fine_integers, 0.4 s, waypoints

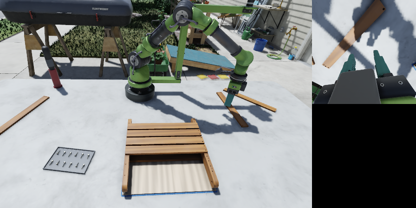R 180 439 79, -4 2 -100, 85 -53 -5, 48. Camera 838 10 551, -80 8 -60, 7 100 5
17991,43942,7948,-27106,-15117,414,4794

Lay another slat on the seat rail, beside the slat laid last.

5821,51828,6029,-28541,-12849,160,4994
